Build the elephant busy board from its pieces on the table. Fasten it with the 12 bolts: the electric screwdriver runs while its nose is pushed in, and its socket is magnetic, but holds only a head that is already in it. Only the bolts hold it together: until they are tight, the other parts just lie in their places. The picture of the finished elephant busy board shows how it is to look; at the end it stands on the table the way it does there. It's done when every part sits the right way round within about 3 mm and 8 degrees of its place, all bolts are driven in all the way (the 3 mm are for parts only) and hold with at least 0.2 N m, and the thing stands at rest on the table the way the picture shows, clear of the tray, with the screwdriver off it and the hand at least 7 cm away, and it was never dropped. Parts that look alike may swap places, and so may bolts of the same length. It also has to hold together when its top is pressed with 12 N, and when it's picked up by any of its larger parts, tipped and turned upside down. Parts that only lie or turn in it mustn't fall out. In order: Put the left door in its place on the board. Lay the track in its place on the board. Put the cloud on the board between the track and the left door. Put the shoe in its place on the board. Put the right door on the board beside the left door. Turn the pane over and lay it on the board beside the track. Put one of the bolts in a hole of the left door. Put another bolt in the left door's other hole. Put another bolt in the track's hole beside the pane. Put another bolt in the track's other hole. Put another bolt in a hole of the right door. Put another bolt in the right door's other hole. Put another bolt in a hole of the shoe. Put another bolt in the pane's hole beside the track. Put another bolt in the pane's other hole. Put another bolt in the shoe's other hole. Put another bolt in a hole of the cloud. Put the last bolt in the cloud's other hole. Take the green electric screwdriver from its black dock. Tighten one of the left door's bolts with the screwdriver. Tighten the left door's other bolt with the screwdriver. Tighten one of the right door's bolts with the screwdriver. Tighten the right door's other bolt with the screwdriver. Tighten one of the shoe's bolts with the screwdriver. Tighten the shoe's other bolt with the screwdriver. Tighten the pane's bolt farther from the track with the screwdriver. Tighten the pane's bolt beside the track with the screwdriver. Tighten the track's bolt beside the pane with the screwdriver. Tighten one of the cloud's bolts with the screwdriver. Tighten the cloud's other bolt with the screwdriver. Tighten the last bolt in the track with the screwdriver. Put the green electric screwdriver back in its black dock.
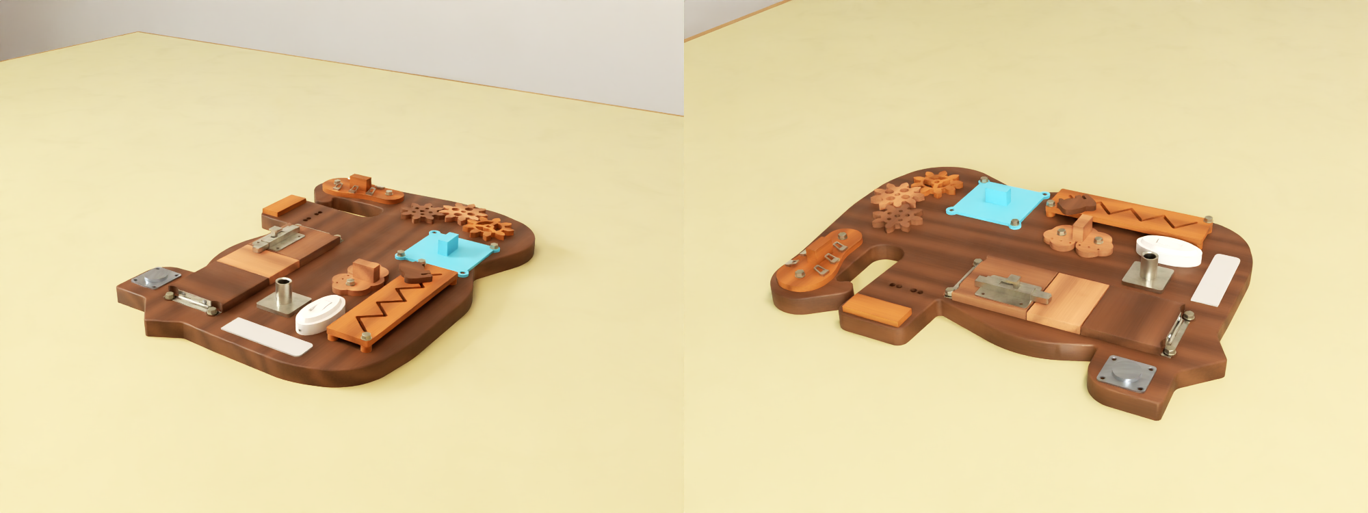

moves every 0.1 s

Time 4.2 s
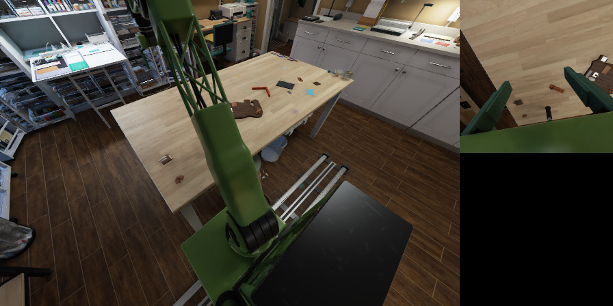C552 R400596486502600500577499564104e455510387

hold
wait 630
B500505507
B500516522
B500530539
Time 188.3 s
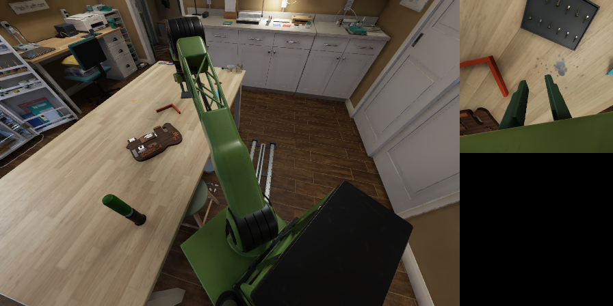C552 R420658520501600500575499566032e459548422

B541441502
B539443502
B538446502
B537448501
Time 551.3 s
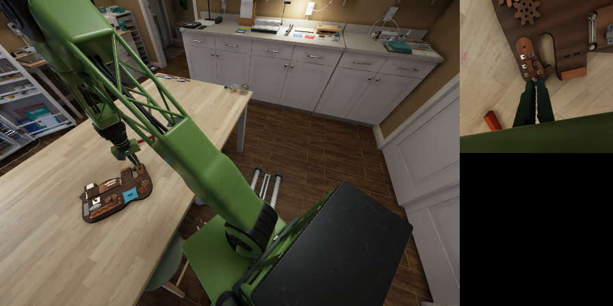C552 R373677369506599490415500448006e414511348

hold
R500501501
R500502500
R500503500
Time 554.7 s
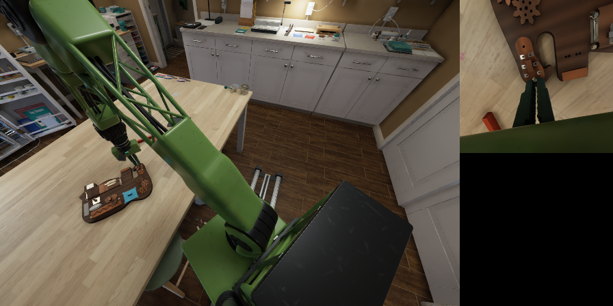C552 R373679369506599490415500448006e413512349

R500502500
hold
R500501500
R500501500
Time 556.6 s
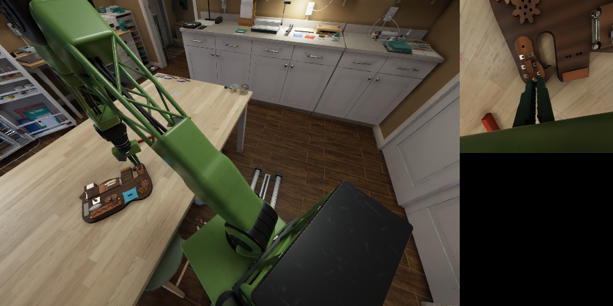C552 R373679369506599490415500448006e413513349

R500500500500500500506
hold
hold
hold
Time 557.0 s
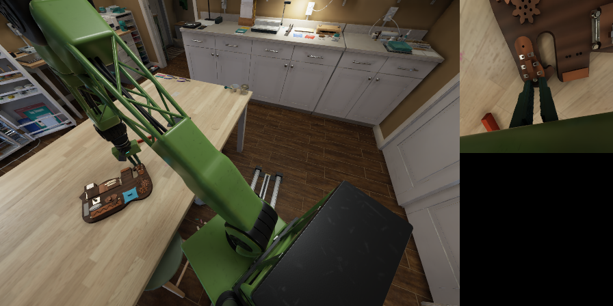C552 R373679369506599490415500448012e413513349

hold
hold
hold
hold
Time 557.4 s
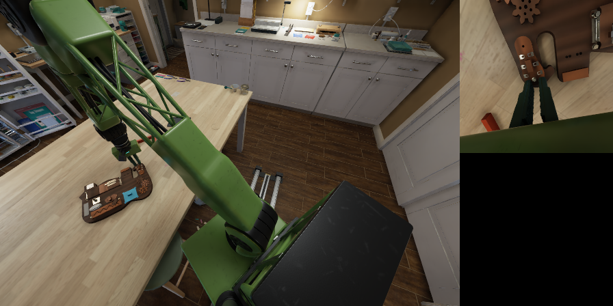C552 R373679369506599490415500448012e413513349

hold
hold
hold
hold
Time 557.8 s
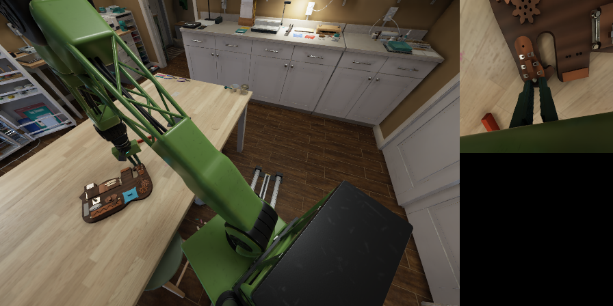C552 R373679369506599490415500448012e413513349

hold
hold
hold
hold
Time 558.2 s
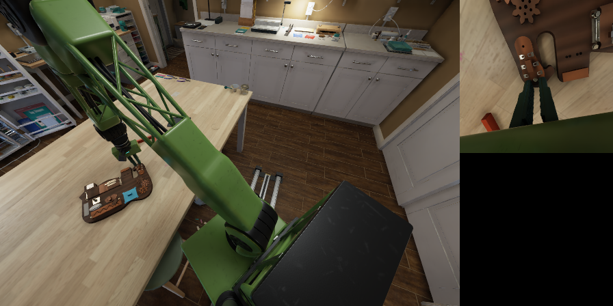C552 R373679369506599490415500448012e413513349

hold
hold
hold
hold
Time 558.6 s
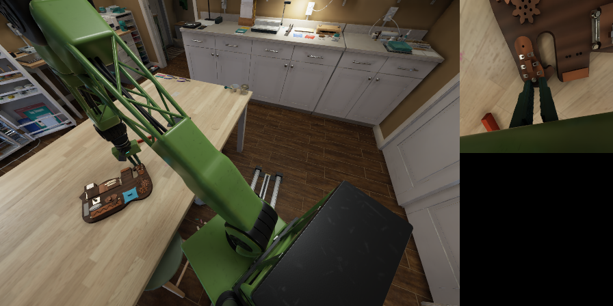C552 R373679369506599490415500448012e413513349

hold
hold
hold
hold
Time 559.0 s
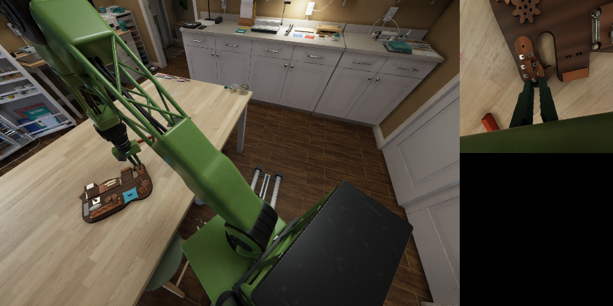C552 R373679369506599490415500448012e413513349

hold
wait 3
R500497500
R500485500
R500474501500501501500
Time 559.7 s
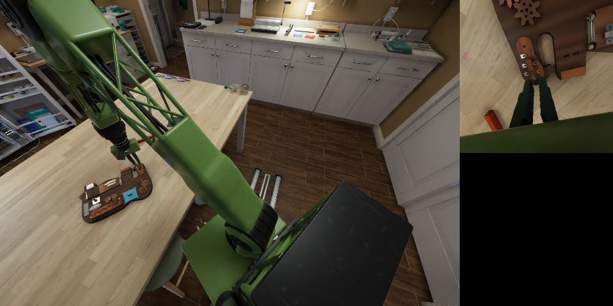C552 R373675369506599490415500448012e414511348

R502474504501505501500
R504482509502510502528
R506492512504514503500
R507497514505517503500
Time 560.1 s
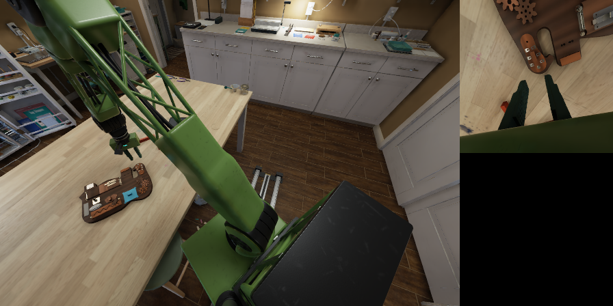C552 R374669373502600493409499459031e421505347

R507501514505518503500
R507502515505518503500
R508501515505518502500
R508501515506518502500
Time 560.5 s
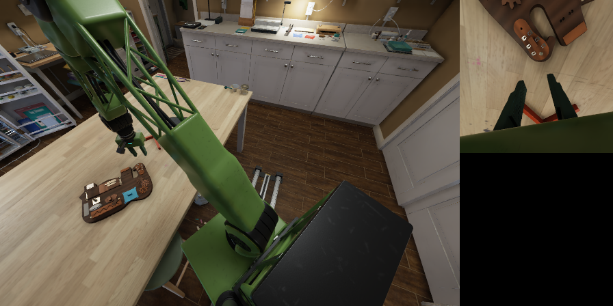C552 R378669380497600501401497488040e425503348

R508501515506518502500
R508501514506517501500
R508502515506517501500
R508501515507517500500
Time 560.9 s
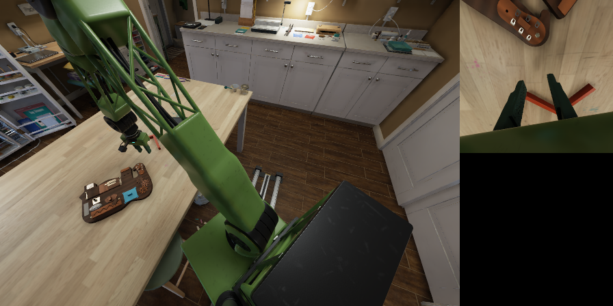C552 R381670387496599511401495514040e426503350

R508501515506517500500
R508501514506517500500
R509500515506518499500
R509501515506518498500
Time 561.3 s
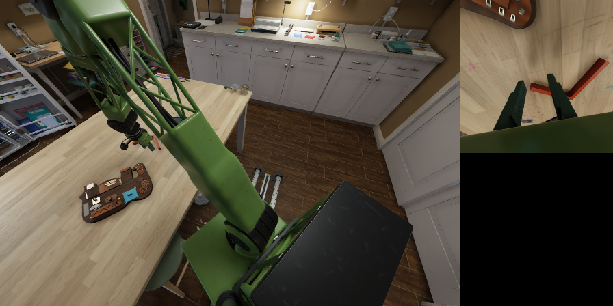C552 R385670393501598520408493538040e426503351

R509502515506518498500
R510501515506518498500
R509501515506517498500
R509501514506517497500
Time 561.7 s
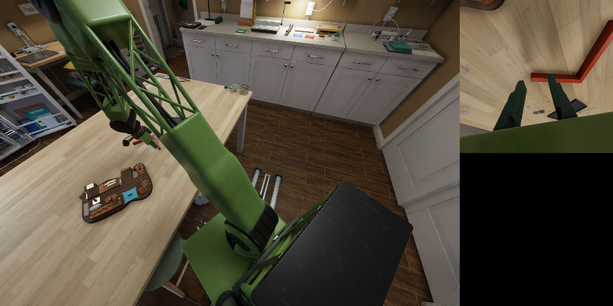C552 R390670400510596527420492560040e425505352

R510502514506518497500
R510501514505518497500
R509501515505517496500
R509501514505517496500
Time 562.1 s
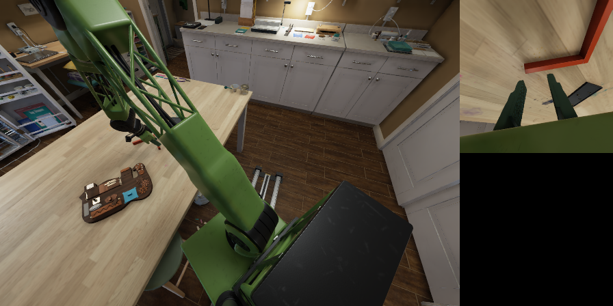C552 R394671406522593530438490578040e423508355

R509501513504517495500
R510500514504517495500
R509501513504517495500
R509501513504517495500
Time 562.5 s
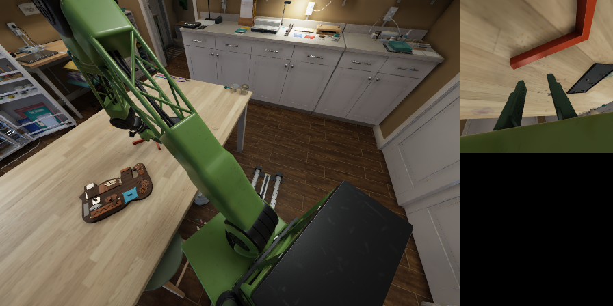C552 R399671412536589527459489590040e421512359

R509501513503517495500
R510501514502517494500
R510500513502517494500
R509501513502517494500
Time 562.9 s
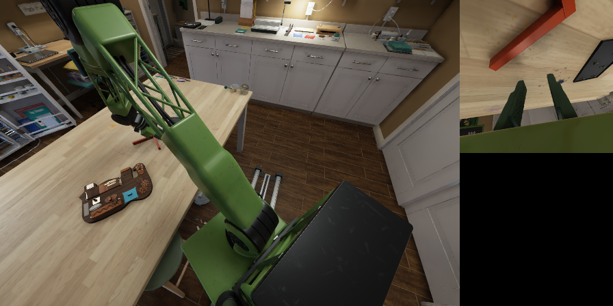C552 R403671418549585519482488598040e419517365

R509501513502517494500
R509501513501517494500
R509501512500517494500
R509500512500517494500
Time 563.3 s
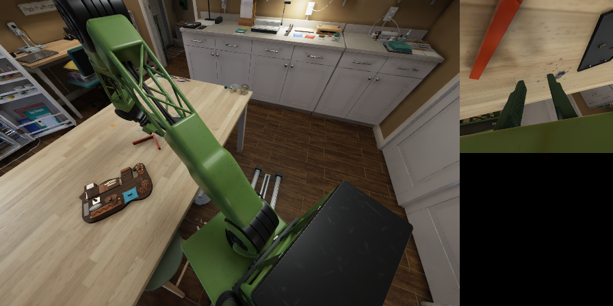C552 R407671422558581508503488599040e418524373

R510501512500517494500
R510502512500517494500
R509501513499517494500
R509501513498517494500
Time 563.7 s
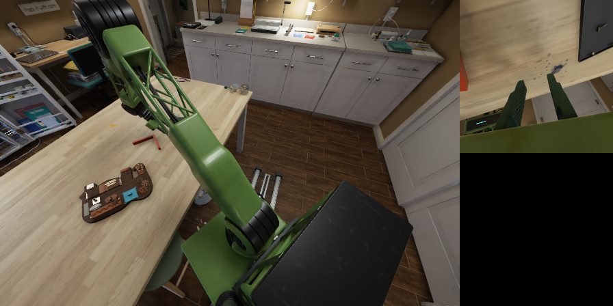C552 R412672428565575489530487594040e419531382

R508501512498517494500
R509501512498517494500
R509501512497517494500
R509501512497517495500
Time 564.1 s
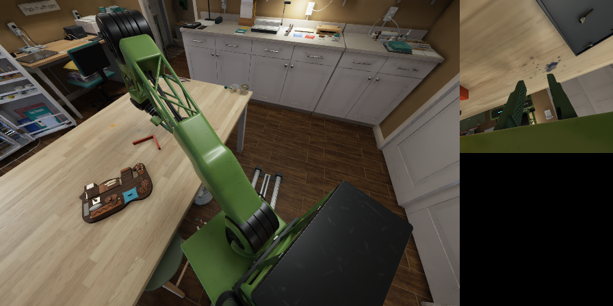C552 R415672433567569472550487586040e422539393

R508501511497517495500
R508500511496517495500
R508501512496517495500
R508501512496516496500
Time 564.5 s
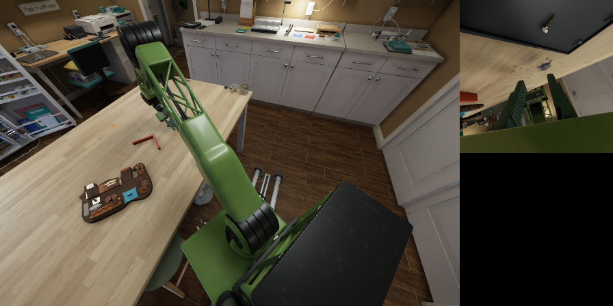C552 R419672438561562450571486569040e426547403

R507501511495516496500
R507501511495517496500
R508501512495517497500
R507500513495517497500
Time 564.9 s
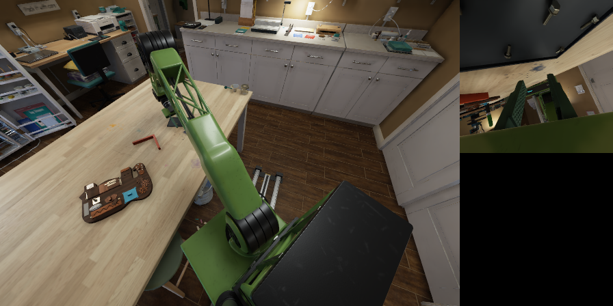C552 R423672443549555433585487551040e433555413

R507500512494517498500
R507502512494517498500
R506500512494517498500
R505501512494517499500
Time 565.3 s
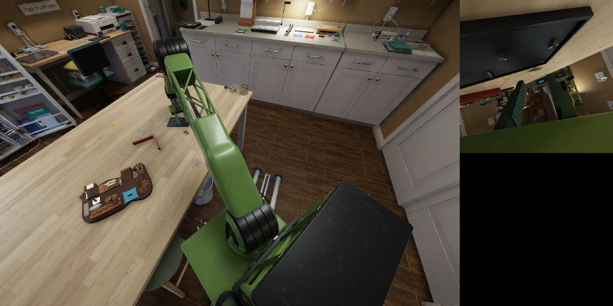C552 R425673447532547418595488530040e442563423

R505501512494516499500
R505500511495514500500
R504501509496511500500
R503500506497508500500
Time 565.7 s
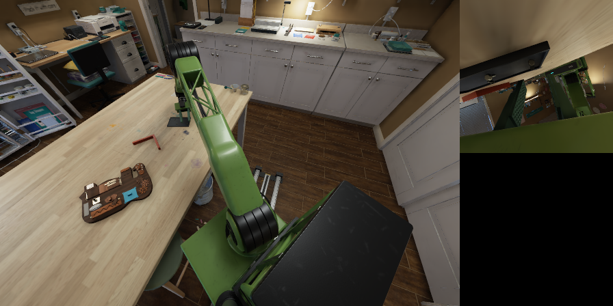C552 R427673451516542410599489512040e450568429

R501500503
R500500501500502500500
hold
R500500500500500500500
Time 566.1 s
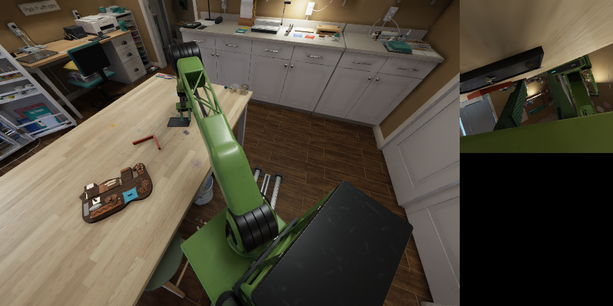C552 R428673452513541410599489509040e452569430

hold
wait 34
R500501500500500500470
R500503500
R500506500
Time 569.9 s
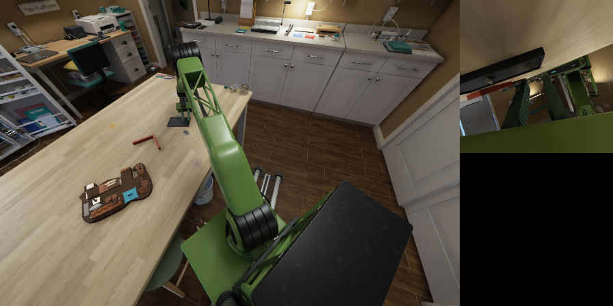C552 R428673452513541410599489510019e452569431

R500508500
R500509500
R500507500
R500505500
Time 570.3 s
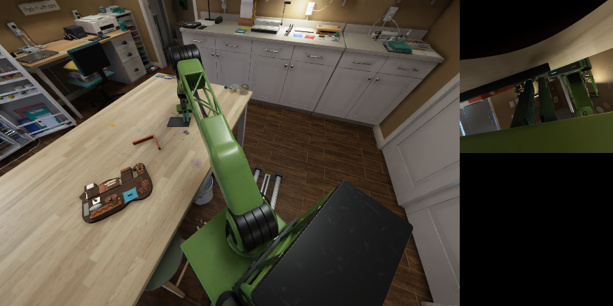C552 R428677452513541410599489510010e452571431

hold
hold
hold
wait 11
R500500500500500500490
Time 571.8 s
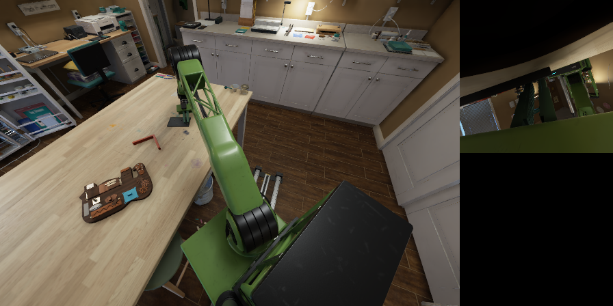C552 R428677452513541410599489510010e452572432

hold
hold
hold
hold
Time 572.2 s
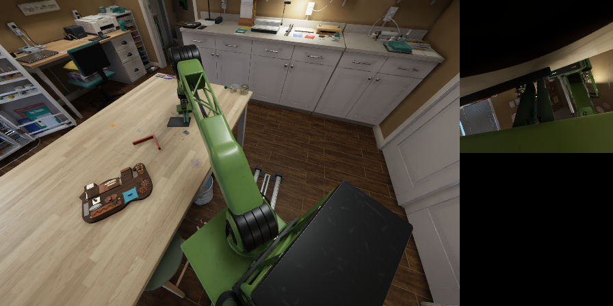C552 R428677452513541410599489510006e452572432

hold
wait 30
R500491500
R500478499
R498473496503503500500
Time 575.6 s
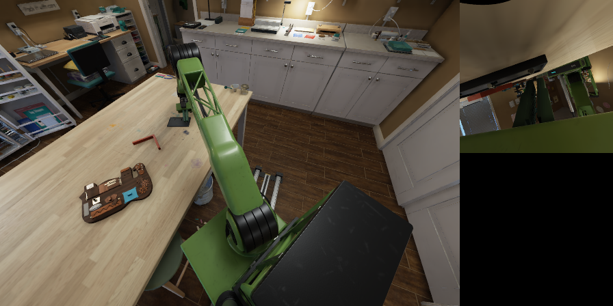C552 R428673452513541410599489510006e452568430

R495479491506507499500
R493487486510510499500
R490495484513513499500
R489499482514514498500
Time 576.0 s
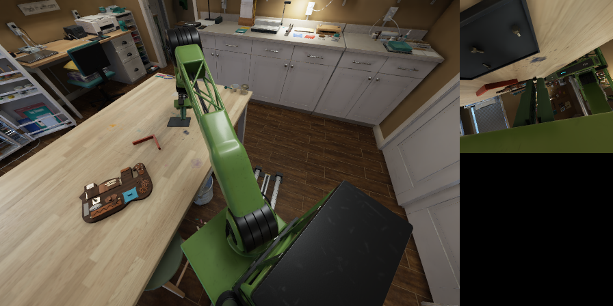C552 R424667446502553415599487494006e455553424

R489500482514514498500
R489500482514514497500
R490499483514514496500
R490500483514514496500
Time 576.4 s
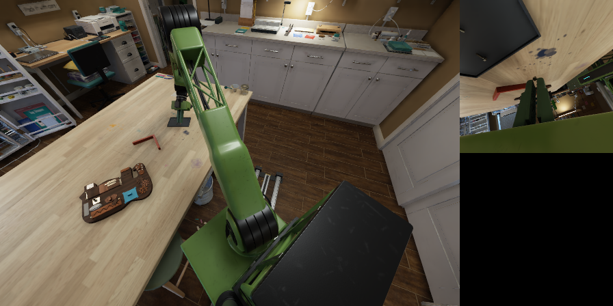C552 R420667438489569428595486471006e457537414

R490499482514513496500
R490499483514513495500
R490500483513513494500
R490500483513514494500
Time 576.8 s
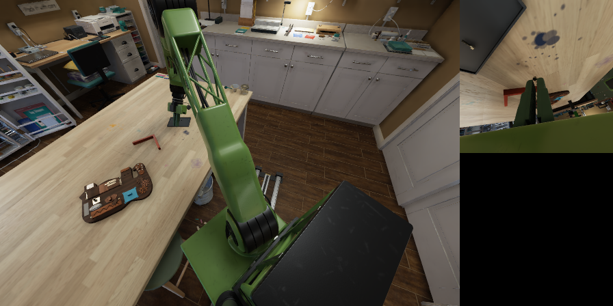C552 R415667430482582446586487451006e457523402

R490500483513513493500
R491499482513513493500
R491499482512513492500
R492499482512512492500
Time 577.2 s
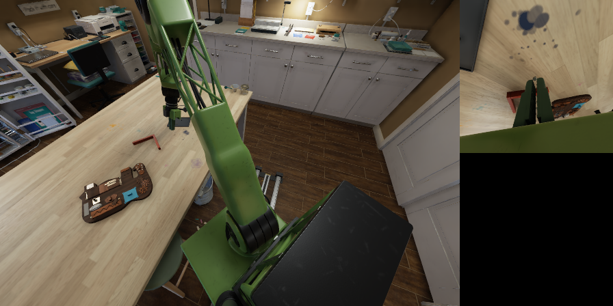C552 R410667422482592466573489432006e454513389

R491499483511512491500
R492499483511513491500
R491499482511512490500
R492499482510511490500
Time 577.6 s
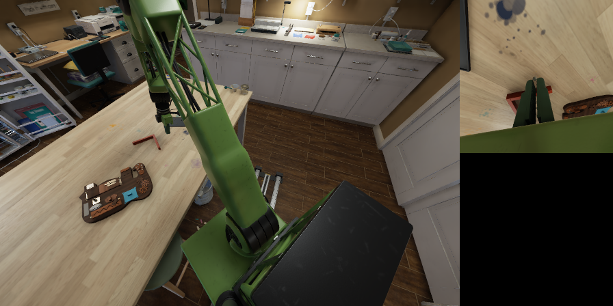C552 R407667415491598484558492419006e447506377

R492498483509511490500
R493498484508511490500
R493498483508511490500
R493499484508511490500
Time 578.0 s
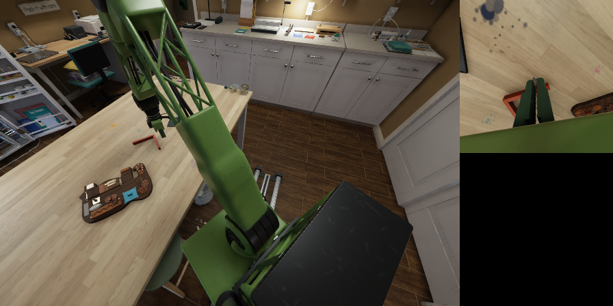C552 R404667408502600495545495411006e440504367

R493498484507511489500
R494499485506510490500
R496499489505507492500
R497499494503504495500
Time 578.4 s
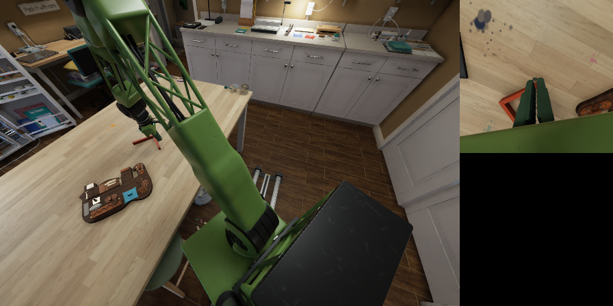C552 R400666401517598505530499405006e432504360

R498500498
R500500499
hold
hold
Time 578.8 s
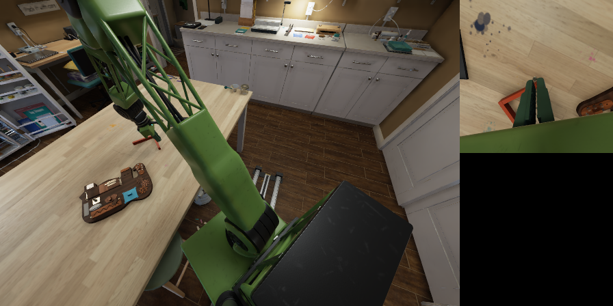C552 R400666401519598505529499404006e431504359

B499501500
B496506500
B491516500
B486527500
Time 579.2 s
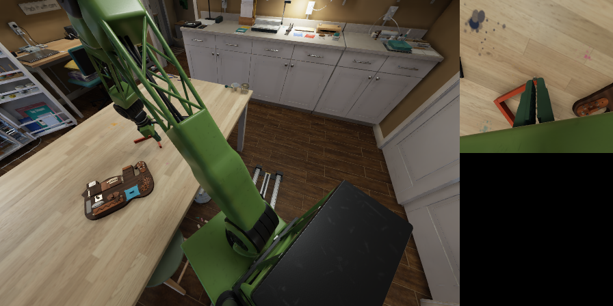C552 R400666401519598505529499404006e432504360

R500499499 B481537500
B476544500
B472550500
B471555501
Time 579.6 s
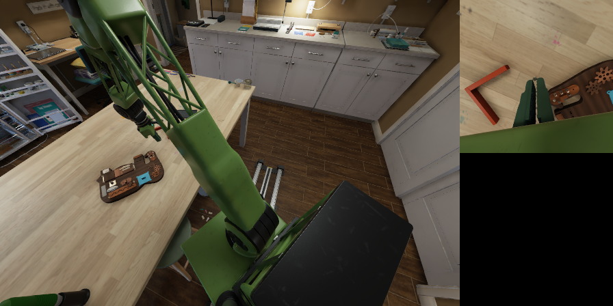C552 R400666401519598505529499404006e433504362

B469558501
B468559500
B469558500
B471555500
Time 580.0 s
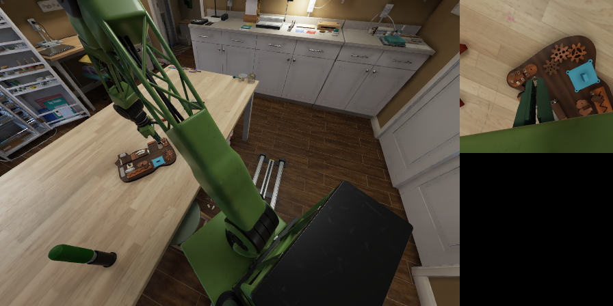C552 R400666401519598505529499404006e433504362

B473551500
B476544500
B480536500
B486528500
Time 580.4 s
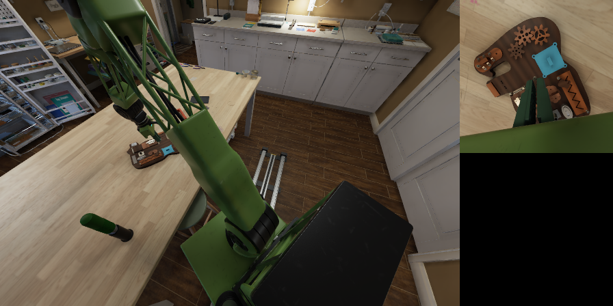C552 R400666401519598505529499404006e432504360

B491518500
B495508501
hold
hold
